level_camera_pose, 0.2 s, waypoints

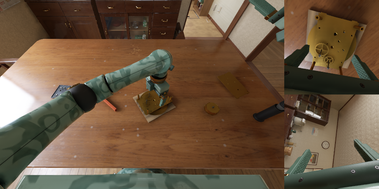R 332 64 404, -59 -30 75, -30 -78 -55, 110. L 64 457 317, 0 100 0, 50 0 -87, 110. Base. Head 0 55. Camera 533, 0 82 57, 100 0 0
R583516351441470575470422445110 L516614329500600500550500413110 B500500500 E500500

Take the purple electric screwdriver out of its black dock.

R575518338414480547455484412110
